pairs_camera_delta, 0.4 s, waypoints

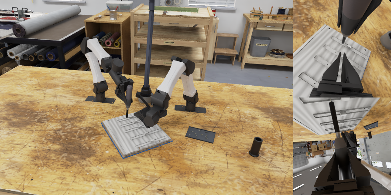R -98 24 1287, 53 76 -37, 79 -29 54, 31. L -59 90 1291, -60 32 73, 63 -37 68, 9. Camera 798, 2 -87 -49

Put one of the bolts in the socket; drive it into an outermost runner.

R: position x=-1 y=+2 z=+0 rotation rx=+0.3 ry=-0.1 rz=+0.2 grip=-5 | L: position x=+0 y=+0 z=+0 grip=-1
